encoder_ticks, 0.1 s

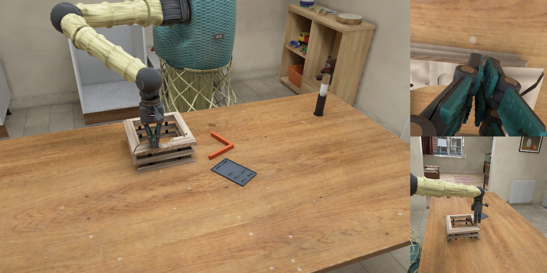R joints 113 72 54 100 -87 -74 44, 698 -539 127, 3 -1 -100, -30 -95 0, 5. Torso joints 633. Base. Camera 1705 -862 816, -74 39 -54, 46 89 1
3337,2863,2664,3189,1063,1209,2545,5,633,0,0,2048

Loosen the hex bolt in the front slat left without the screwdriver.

3343,2868,2658,3198,1046,1214,2624,0,633,0,0,2048
